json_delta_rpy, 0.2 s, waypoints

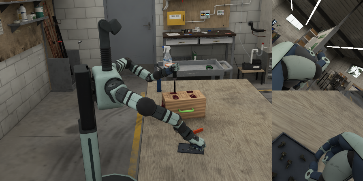R 484 -400 26, 14 25 -96, 87 -50 0, 3, tips 15 28 90, 15 50 92, 5 36 62, -8 34 55. L 573 133 367, 13 -94 30, -94 -21 -27, 0, tips 33 -53 87, 17 -31 66, 5 -27 62, -7 -24 57. Base. Camera -135 -1635 892, 20 92 -34, 97 -23 -5

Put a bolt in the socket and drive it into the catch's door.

{"right": {"position": {"x": 0.4, "y": 0.2, "z": -0.1}, "thumb": {"thumb_x": 0.1, "thumb_y": 0.1, "thumb_z": 0.0}, "index": {"index_x": -0.2, "index_y": -0.3, "index_z": 0.2}, "middle": {"middle_x": 0.0, "middle_y": 0.0, "middle_z": 0.1}, "ring": {"ring_x": 0.0, "ring_y": 0.0, "ring_z": 0.1}}, "left": {"position": {"x": 1.7, "y": 0.1, "z": -6.6}, "rotation": {"roll": -0.3, "pitch": 0.2, "yaw": 0.0}, "thumb": {"thumb_x": -4.5, "thumb_y": -10.7, "thumb_z": -6.7}, "index": {"index_x": 0.0, "index_y": -5.2, "index_z": -23.7}, "middle": {"middle_x": -0.3, "middle_y": -11.0, "middle_z": -18.0}, "ring": {"ring_x": 0.3, "ring_y": -12.1, "ring_z": -16.8}}, "base": {"forward": -0.1, "left": 0.2, "turn_left": 0.0}}
